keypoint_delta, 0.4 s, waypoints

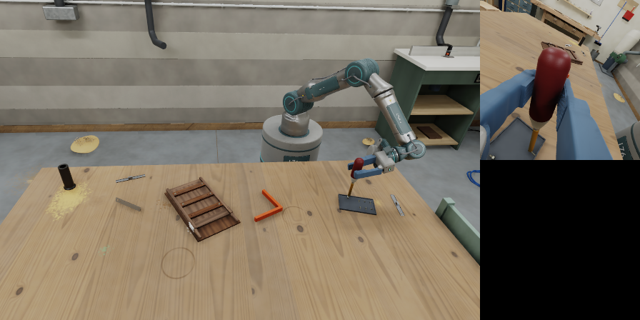R 470 715 1016, -95 27 -14, -18 -15 97, 32. Base. Camera 1654, 2 56 82, 100 -3 0

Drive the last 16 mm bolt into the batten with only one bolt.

R456492431528570534521550504 B500500500
